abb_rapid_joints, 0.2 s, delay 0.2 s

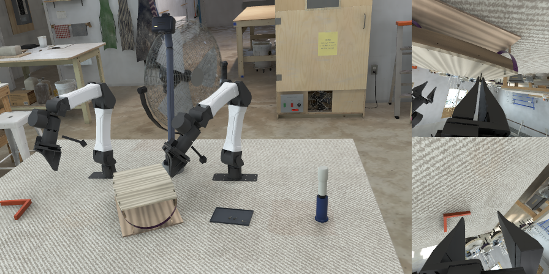R joints -21 -14 106 56 87 36, 351 -375 186, 51 -13 -85, 74 58 35, 69. L joints 30 -17 122 30 75 -15, 333 101 155, 46 -58 -68, 78 62 1, 6. Camera 1657 535 852, -91 -20 -37, -18 98 -8
T_ROB_R: MoveAbsJ [-21.4,-14.2,106.4,56.4,86.5,35.9], vmax, fine, tool0;
T_ROB_R: g_MoveTo 68.9;
T_ROB_L: MoveAbsJ [30.2,-17.3,121.7,30.1,74.6,-15.0], vmax, fine, tool0;
T_ROB_L: g_MoveTo 6.2;

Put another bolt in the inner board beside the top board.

T_ROB_L: MoveAbsJ [30.3,-17.3,124.4,27.1,74.6,-14.8], vmax, fine, tool0;
T_ROB_L: g_MoveTo 3.2;
